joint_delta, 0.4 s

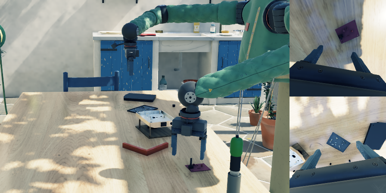R joints 87 43 -97 108 85 -82 65, 741 -146 211, 0 0 -100, 0 -100 0, 110. L joints 77 84 -101 99 84 -66 78, 621 684 72, 1 0 -100, -88 48 0, 88. Torso joints 726. Camera 952 1983 593, -13 -96 -24, -99 13 2

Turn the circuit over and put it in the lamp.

L497518511536491488656500
